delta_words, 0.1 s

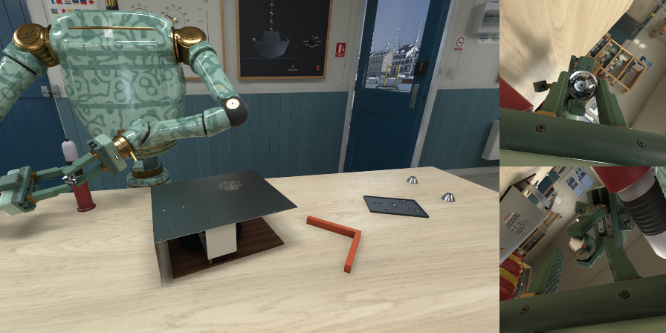R -477 235 551, 93 -15 34, -37 -47 80, 52. L -459 232 559, -61 37 -70, 3 -87 -50, 35. Base. Camera 364, 0 35 94, 100 1 0

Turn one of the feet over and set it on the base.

R left 13 near 5 tipaway 0 L right 15 up 2 tipright 3 close 6
